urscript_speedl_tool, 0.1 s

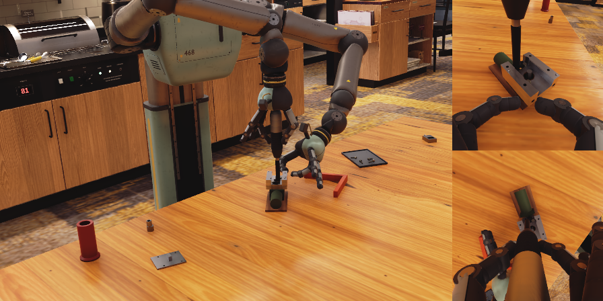R 107 477 1496, -1 100 0, -93 -1 37, 24, tips 0 -22 144, 23 87 141, 0 20 146, -23 78 145. L 141 605 1552, -67 47 -58, -65 0 76, 16, tips 0 18 129, 23 -102 129, 0 -16 131, -23 -103 129. Base. Camera 660, -2 32 95, 100 6 0

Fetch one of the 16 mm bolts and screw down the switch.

speedl(in_tool([0.000, 0.000, 0.000, 0.00, 0.00, 0.00]), a=5) # right
rq_move(235) # right
set_thumb([0.000, 0.000, 0.000]) # right
set_index([0.000, 0.000, 0.000]) # right
set_middle([0.000, 0.000, 0.000]) # right
set_ring([0.000, 0.000, 0.000]) # right
speedl(in_tool([-0.001, 0.002, -0.003, 0.00, 0.00, 0.00]), a=5) # left
rq_move(223) # left
set_thumb([0.000, 0.000, 0.000]) # left
set_index([0.000, 0.000, 0.000]) # left
set_middle([0.000, 0.000, 0.000]) # left
set_ring([0.000, 0.000, 0.000]) # left
set_base([0.000, 0.000, 0.00])
